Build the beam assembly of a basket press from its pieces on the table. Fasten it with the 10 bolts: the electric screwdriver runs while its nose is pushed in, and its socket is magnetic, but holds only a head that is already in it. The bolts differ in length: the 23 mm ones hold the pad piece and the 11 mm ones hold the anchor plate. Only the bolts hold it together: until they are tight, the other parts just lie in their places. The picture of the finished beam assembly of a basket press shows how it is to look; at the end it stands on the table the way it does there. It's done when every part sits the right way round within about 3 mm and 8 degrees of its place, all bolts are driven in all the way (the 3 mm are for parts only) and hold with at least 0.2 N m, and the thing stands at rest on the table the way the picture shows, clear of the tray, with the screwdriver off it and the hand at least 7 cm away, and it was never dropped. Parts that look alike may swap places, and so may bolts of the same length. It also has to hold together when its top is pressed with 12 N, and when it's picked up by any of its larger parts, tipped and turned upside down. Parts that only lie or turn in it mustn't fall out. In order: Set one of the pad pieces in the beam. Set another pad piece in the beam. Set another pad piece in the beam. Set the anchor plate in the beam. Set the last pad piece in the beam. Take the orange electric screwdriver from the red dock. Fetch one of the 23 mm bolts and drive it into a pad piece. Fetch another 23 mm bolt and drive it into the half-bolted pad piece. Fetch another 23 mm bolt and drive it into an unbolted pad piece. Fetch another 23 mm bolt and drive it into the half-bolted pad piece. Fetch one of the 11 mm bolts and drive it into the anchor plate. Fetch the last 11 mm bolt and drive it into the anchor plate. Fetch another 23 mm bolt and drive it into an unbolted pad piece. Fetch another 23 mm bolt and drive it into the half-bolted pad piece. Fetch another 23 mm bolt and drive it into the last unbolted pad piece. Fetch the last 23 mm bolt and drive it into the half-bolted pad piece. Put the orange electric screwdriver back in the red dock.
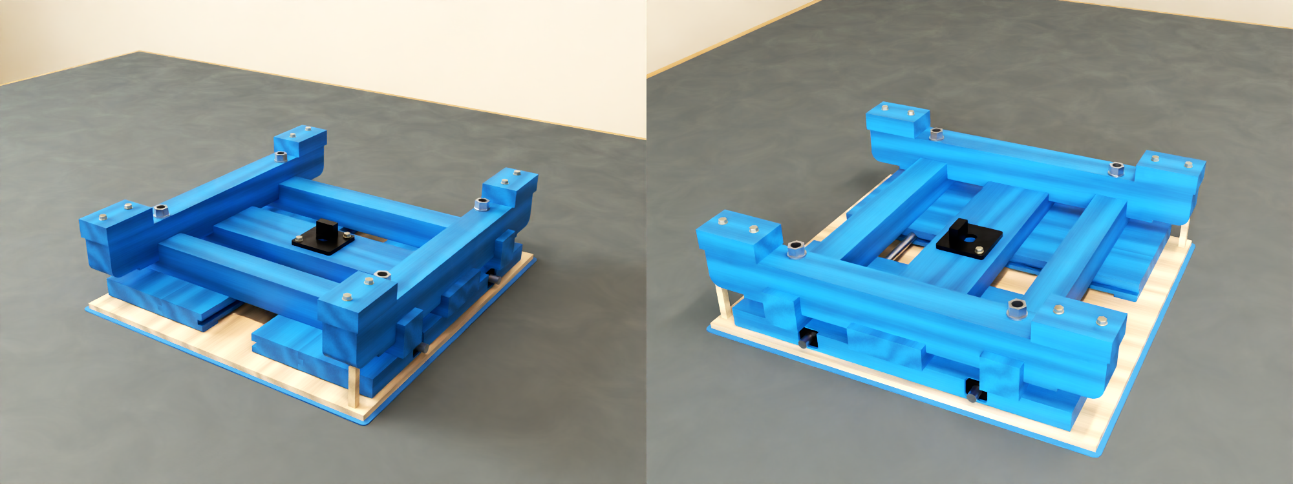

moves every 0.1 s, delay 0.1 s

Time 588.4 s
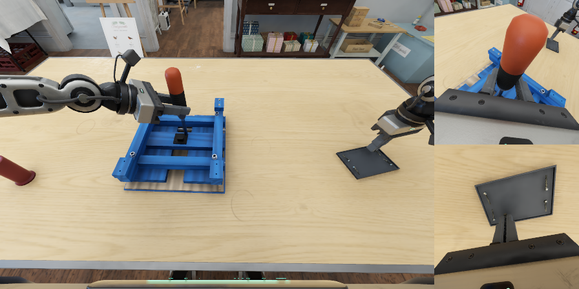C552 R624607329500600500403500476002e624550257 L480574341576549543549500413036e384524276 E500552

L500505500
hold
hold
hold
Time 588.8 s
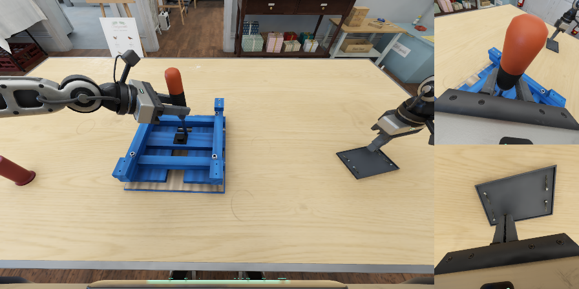C552 R624607329500600500403500476002e624550257 L480574341576549543549500413036e384524275 E500552

hold
hold
hold
hold
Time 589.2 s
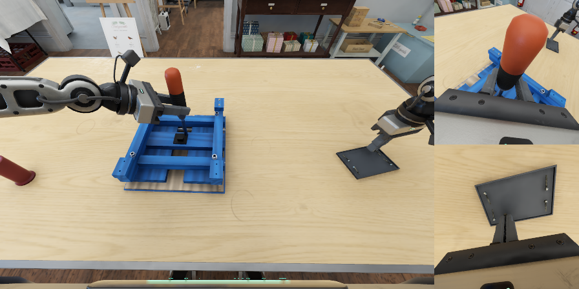C552 R624607329500600500403500476002e624550257 L480574341576549543549500413036e384524275 E500552

hold
hold
hold
L500505500
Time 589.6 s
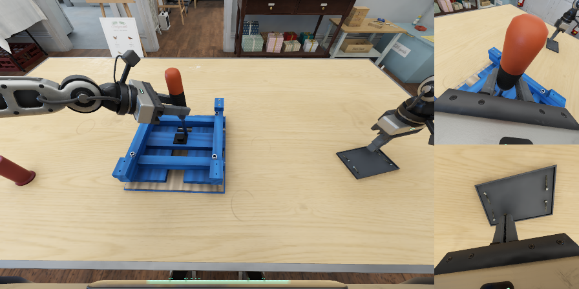C552 R624607329500600500403500476002e624550257 L480574341576549543549500413036e384524275 E500552

hold
hold
L500504499
hold
